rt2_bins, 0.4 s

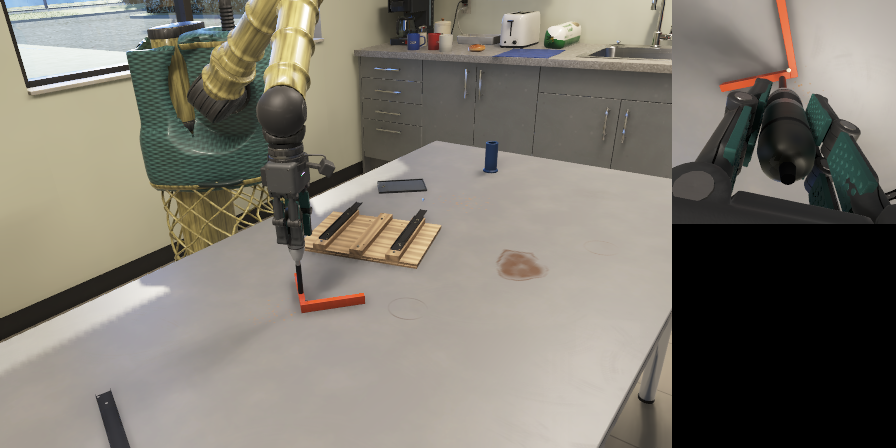R 479 -827 935, 0 1 -100, -11 -99 0, 33. Base. Camera 776 -1711 1374, -21 88 -42, 98 21 -6

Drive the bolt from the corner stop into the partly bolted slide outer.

0 127 126 126 128 128 122 254 128 128 128
